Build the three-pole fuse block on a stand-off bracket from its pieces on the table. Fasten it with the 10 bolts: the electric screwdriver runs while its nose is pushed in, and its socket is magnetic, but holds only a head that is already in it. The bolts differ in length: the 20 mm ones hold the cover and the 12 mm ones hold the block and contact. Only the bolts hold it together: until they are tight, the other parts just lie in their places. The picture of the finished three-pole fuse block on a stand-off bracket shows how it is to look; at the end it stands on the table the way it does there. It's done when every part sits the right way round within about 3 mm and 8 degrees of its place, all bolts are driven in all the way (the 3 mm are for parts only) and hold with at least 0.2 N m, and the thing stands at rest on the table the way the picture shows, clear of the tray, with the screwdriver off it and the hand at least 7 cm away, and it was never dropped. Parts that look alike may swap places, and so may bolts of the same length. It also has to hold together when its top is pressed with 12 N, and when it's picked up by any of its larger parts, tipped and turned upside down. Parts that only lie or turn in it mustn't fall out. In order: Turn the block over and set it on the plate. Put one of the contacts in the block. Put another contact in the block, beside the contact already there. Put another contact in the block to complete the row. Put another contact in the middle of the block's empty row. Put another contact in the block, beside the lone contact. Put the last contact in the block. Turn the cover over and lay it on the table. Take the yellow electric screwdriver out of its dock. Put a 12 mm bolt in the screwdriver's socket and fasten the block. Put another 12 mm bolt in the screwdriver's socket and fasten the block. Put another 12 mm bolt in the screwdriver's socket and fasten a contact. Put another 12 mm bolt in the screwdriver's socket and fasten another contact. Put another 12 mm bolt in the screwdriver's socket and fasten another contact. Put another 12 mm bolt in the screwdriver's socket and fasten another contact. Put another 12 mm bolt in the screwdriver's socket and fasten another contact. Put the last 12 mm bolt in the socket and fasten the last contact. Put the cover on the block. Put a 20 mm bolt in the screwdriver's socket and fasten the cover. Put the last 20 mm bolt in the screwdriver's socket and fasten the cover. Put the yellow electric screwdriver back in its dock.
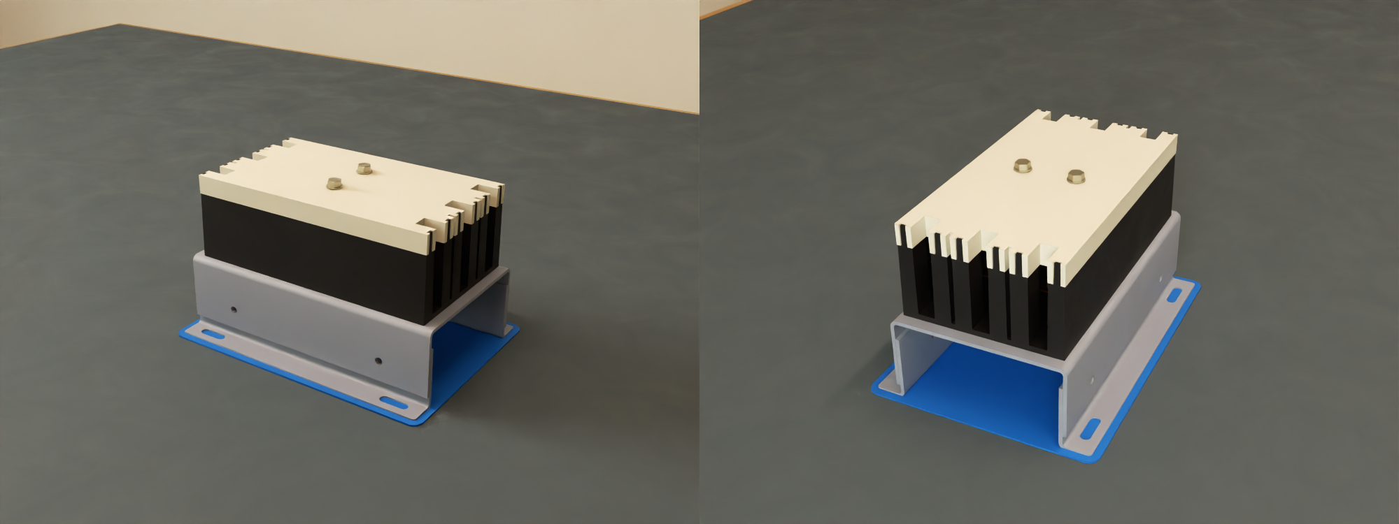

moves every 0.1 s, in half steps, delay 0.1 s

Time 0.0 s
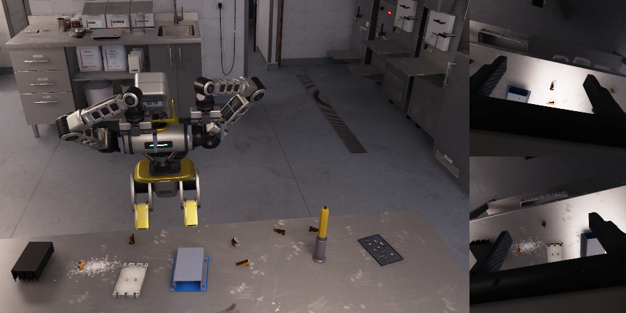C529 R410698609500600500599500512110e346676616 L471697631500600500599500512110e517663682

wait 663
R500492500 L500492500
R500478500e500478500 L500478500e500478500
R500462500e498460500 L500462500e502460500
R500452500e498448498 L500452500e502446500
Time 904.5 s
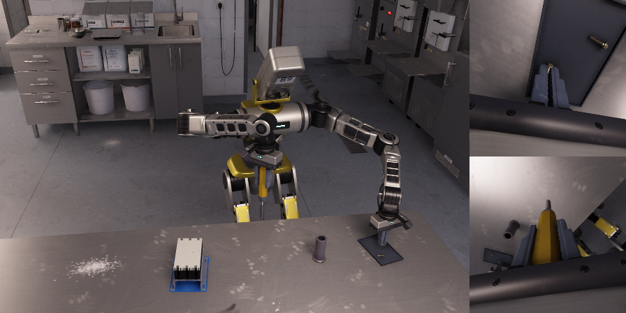C529 R526701558500600499418500557028e463660588 L637776572500600500408500462003e650706642

R545528522
R536520515
R524512511
R515506507
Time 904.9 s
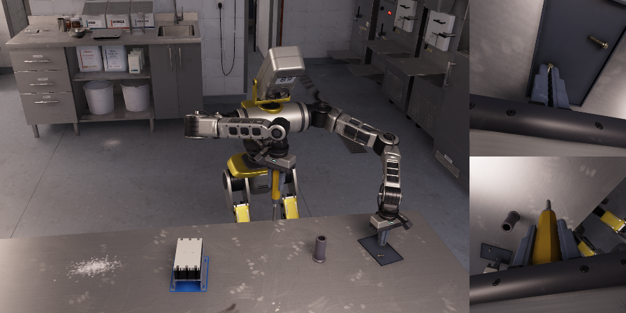C529 R535707562500600499418500557028e468661587 L637776572500600500408500462003e650706642

R511504504
R508502501
hold
hold
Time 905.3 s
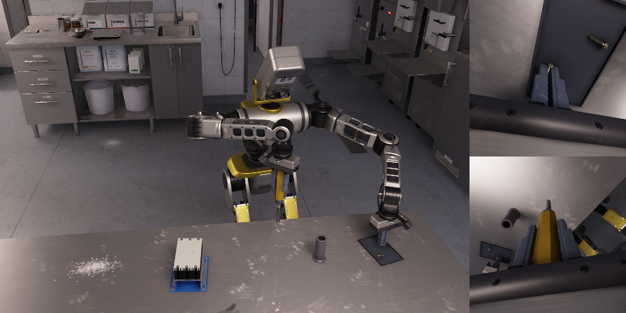C529 R537708563500600499418500557028e469661586 L637776572500600500408500462003e650706642

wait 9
R500500500 L500500500
R500510500 L494482499498502502500
R498524502 L484460497495506505500
R498526502 L452458495487518514500
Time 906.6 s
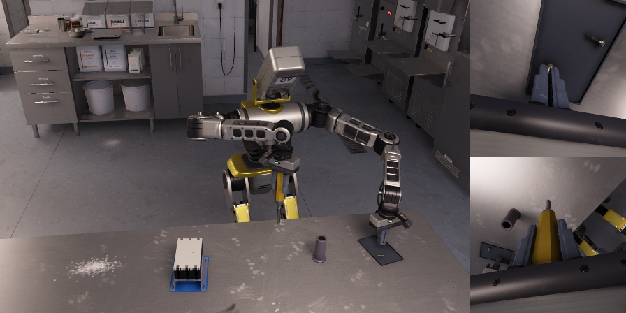C529 R537710563500600500418500557028e469662586 L635772572499600498407498464003e651705643

R498516500 L416474493477532526500
R500506500 L396486491468540531500
L392488492464540530500
L390488492462540530500
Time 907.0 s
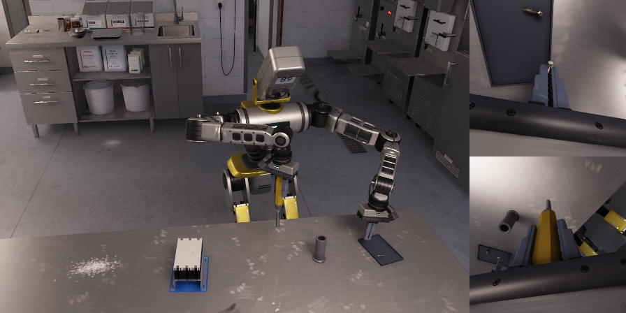C529 R537713563500600499418500557028e468663586 L615767570477595481404475492003e653707648

L390488490458540529500
L392486490455538526500
L394484491453534522500e498524512
L394482489451532522500
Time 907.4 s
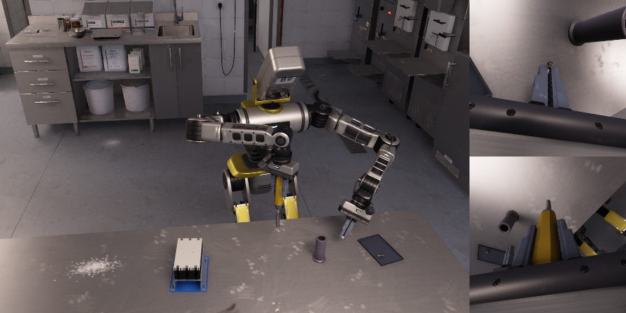C529 R537713563500600499418500557028e468663586 L592764568452579462413461529003e653713652

L394482491450532519500
L392480490446528518500
L389478494444526516500
L393480495442522516500
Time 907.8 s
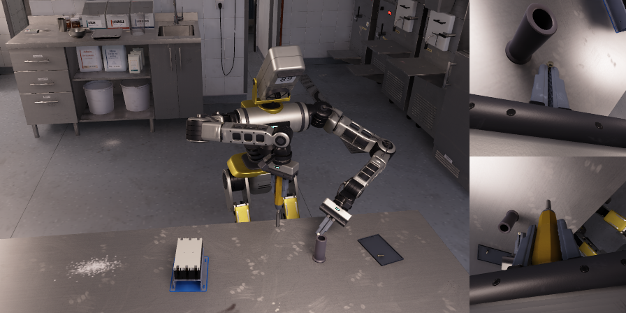C529 R537713563500600499418500557028e468663586 L568760566433554449427469561003e650722651

L398482493443518514500
L402482492445514512500
L410482494449512511500e461526466
L425488490460508509500
